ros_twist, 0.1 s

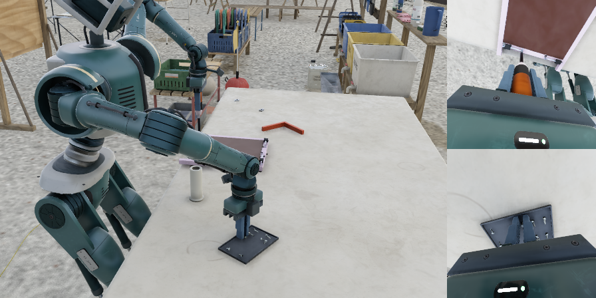R 477 -157 17, 0 0 -100, 56 83 0, 9. L 219 431 177, 0 0 -100, 5 -100 0, 30. Base. Camera 602 -1196 738, -16 90 -41, 98 17 1

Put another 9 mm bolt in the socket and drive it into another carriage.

right_twist: {linear: {x: -0.002, y: -0.003, z: -0.001}, angular: {x: 0.00, y: 0.00, z: 0.00}}
right_gripper: {position: 0.009}
left_twist: {linear: {x: -0.004, y: 0.005, z: 0.005}, angular: {x: 0.00, y: 0.00, z: 0.00}}
left_gripper: {position: 0.000}
cmd_vel: {linear: {x: 0.000, y: 0.000}, angular: {z: 0.00}}
